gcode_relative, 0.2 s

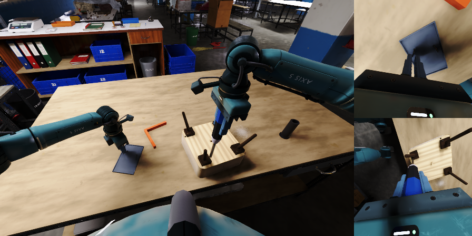R 421 -117 288, 0 1 -100, 97 24 0, 31. L 501 268 39, 1 -1 -100, -73 -69 0, 8. Base. Head 2 43. Camera 113 2 606, 73 3 -68, 4 -100 0

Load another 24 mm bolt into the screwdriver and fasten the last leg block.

T1 G91 G1 X0.1 Y0.9 Z15.9 A0.0 B0.0 C0.0 S0.3
T2 G91 G1 X0.0 Y0.0 Z0.0 A0.0 B0.0 C0.0 S8.9
